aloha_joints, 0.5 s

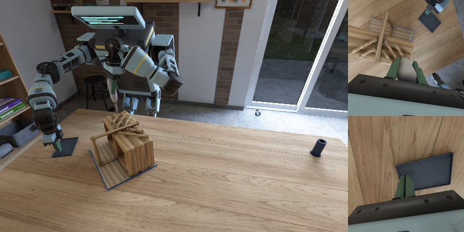R joints 106 18 -107 54 -85 70 -75, 628 -176 793, 0 0 -100, -93 -37 0, 2. L joints 100 24 -50 112 80 -115 37, 463 92 1082, 18 -16 -97, -65 -76 0, 33. Torso joints 426. Base. Camera 1211 565 1468, -82 -18 -54, -21 98 0
[1.746, 0.424, -0.865, 1.958, 1.388, -2.011, 0.648, 0.30, 1.855, 0.308, -1.864, 0.945, -1.485, 1.221, -1.302, 0.02, 0.426, 0.000, 0.000, 0.000]

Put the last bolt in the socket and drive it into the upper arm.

[1.734, 0.429, -0.871, 1.966, 1.378, -2.003, 0.646, 0.00, 1.855, 0.308, -1.863, 0.944, -1.485, 1.222, -1.303, 0.04, 0.426, 0.000, 0.000, 0.000]
